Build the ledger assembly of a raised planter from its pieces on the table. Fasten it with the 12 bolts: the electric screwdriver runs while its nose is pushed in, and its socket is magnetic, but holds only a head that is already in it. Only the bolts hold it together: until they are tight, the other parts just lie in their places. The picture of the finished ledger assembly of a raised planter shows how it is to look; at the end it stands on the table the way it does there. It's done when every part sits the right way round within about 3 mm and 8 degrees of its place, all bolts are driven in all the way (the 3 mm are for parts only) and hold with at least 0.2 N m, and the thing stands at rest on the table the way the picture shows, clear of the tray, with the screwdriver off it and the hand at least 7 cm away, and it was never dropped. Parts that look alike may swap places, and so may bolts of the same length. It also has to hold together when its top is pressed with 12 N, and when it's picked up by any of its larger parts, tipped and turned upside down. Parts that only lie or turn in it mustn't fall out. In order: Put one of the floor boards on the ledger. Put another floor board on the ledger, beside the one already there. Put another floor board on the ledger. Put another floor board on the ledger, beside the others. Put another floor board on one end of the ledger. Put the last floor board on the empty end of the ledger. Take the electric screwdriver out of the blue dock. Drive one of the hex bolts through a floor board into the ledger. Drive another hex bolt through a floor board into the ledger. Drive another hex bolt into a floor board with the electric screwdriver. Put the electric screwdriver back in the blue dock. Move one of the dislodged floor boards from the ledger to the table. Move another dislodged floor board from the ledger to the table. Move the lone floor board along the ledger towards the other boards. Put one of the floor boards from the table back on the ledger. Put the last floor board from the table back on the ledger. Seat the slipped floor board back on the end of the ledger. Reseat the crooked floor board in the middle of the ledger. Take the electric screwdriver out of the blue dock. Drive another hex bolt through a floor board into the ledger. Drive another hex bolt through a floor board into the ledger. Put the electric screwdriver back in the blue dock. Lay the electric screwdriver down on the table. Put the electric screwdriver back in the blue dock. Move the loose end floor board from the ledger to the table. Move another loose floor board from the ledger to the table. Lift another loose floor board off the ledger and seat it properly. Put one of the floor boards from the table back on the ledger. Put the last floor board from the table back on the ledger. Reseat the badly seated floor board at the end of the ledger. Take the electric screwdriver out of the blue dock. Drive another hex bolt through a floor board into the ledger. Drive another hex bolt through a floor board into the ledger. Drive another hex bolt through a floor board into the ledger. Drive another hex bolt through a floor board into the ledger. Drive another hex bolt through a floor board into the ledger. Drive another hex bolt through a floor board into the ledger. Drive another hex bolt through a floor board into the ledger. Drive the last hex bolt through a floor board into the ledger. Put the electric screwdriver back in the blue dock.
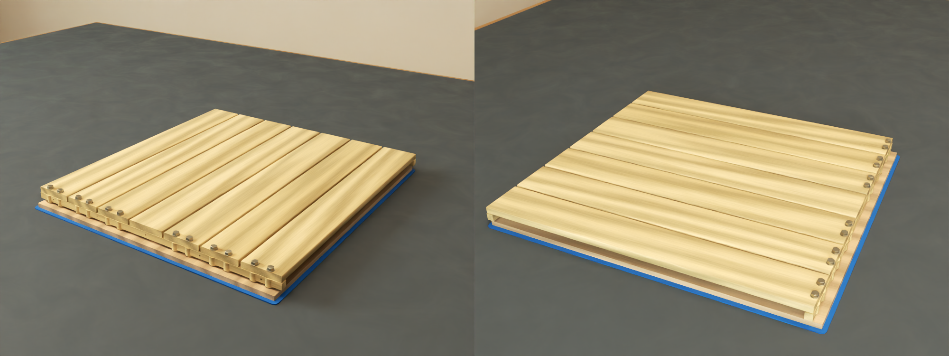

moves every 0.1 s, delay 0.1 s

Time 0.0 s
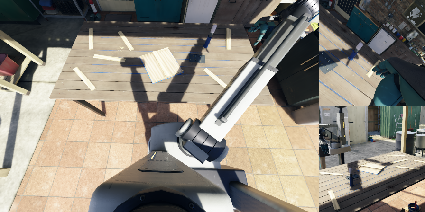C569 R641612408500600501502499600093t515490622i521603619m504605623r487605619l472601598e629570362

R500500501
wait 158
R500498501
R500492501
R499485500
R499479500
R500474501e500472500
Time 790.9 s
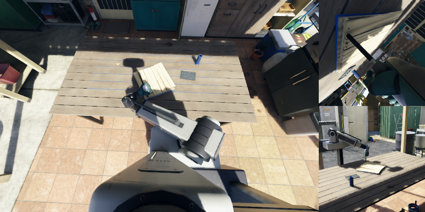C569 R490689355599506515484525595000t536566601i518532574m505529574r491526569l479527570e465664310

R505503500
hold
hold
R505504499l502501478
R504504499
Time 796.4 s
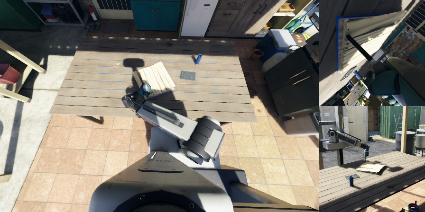C569 R486686358599508514484526595000t535565602i518532574m505529574r492526569l479527569e460660313

hold
hold
hold
hold
hold
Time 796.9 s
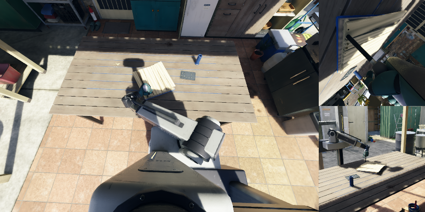C569 R486686358599508514484526595000t535565602i518532574m505529574r492526569l479527569e460660313

Rt499505497
hold
Rr500503484
hold
R503504500504500497500
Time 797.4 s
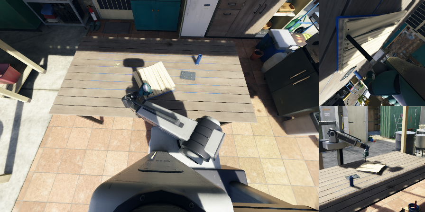C569 R486686358599508514484526595000t536565602i518532574m505529574r492526569l479527569e461660313

R502503501
R501501501503500497500
R500500501503500496500
R500500501503500497500
R500499502503500497500
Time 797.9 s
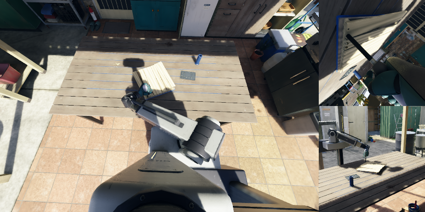C569 R490688354599506514485527595000t536565602i518532574m505529574r492526569l479527569e464663310

R500498502
R500498502503500498500
R500498501502500498500
hold
hold
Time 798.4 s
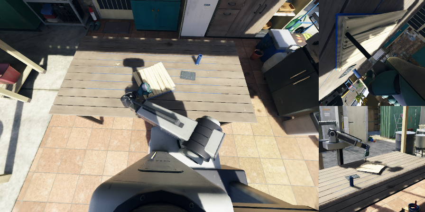C569 R489687355599503514486529595000t536566602i519532574m505529574r492526569l480527570e463663310

R501499501504499500500
hold
hold
hold
Rt498504498
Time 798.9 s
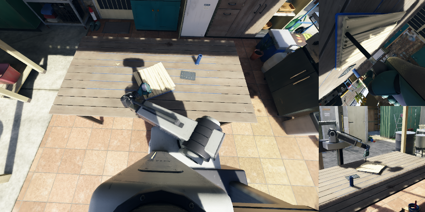C569 R489687355599503514486528595000t536566602i519532574m505529574r492526569l480527570e463663310

hold
Rr499503483
hold
R502500501503500500500
R502500502502500501500
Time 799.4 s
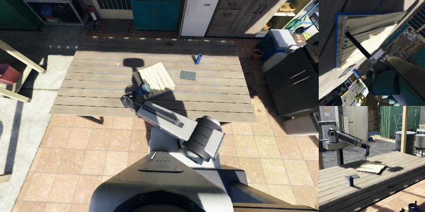C569 R489687355599503514486529595000t536565602i519532574m505529574r492526569l480527570e463663310

R502501503501499501500r499503483
R501500504501499501500
R501500503
hold
Rr499503483
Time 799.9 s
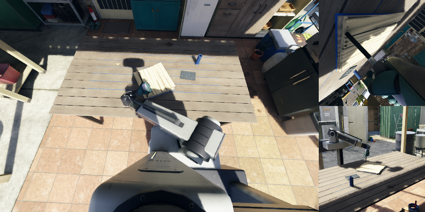C569 R489687356599505514485531594000t536565602i519532574m505529574r492526569l480527570e463662311

hold
Rt498504498
hold
hold
hold
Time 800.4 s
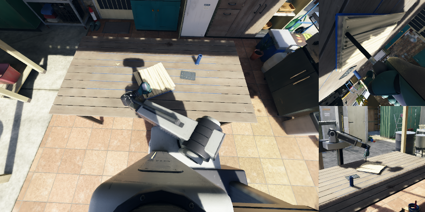C569 R489687356599505514485531594000t536565602i519532574m505529574r492526569l480527570e463662312

Rr498503483l502501478
R502500501502499500500
R502500502501499500500
R502500503500500500500r499503483
R502500504500500499500
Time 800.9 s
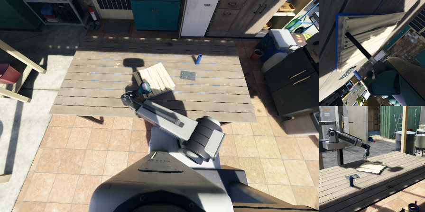C569 R489687356599505514485532594000t536565602i519532574m505529574r491526569l480527570e463661312

R501500504500499499500
hold
R502500502
hold
hold
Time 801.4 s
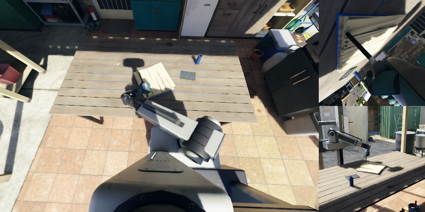C569 R489688357599505515484534593000t536565602i519532574m505529574r491526569l480527570e463661313

Rl502501477
Rt498503498r500503483
hold
hold
Rl503501477
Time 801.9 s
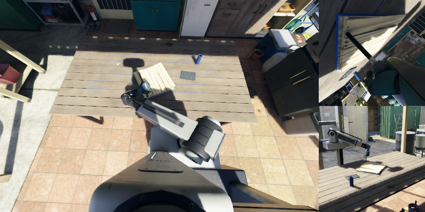C569 R489688357599505515484534593000t536565602i519532574m505529574r492526569l480527569e463661313

hold
R501500501
hold
R501499501r499503483
hold
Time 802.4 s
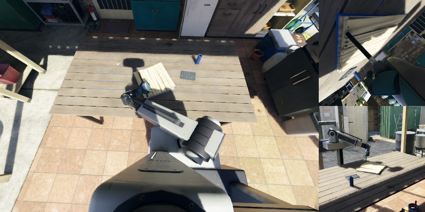C569 R489687357599505515484534593000t536565602i519532574m505529574r492526569l480527570e463661313

hold
hold
hold
hold
hold
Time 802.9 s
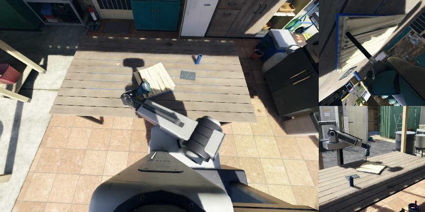C569 R489687357599505515485534593000t536565602i519532574m505529574r492526569l480527570e463661313

Rl502501477
hold
hold
R501500502501500500500
hold
